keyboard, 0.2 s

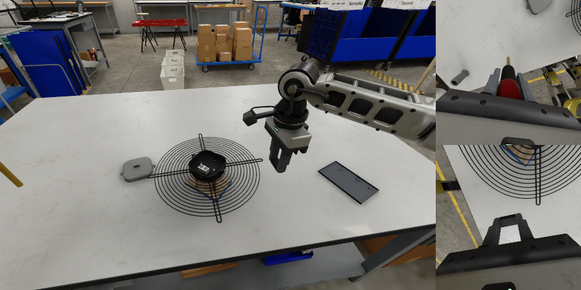R 153 345 344, 1 100 -1, -23 1 97, 34. L -442 202 267, 0 100 1, 90 0 -44, 35. Base. Head 0 40. Camera 1246, 0 64 77, 100 0 0

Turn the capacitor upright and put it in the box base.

R> a40 r5 w16 q15 x8 L> x10
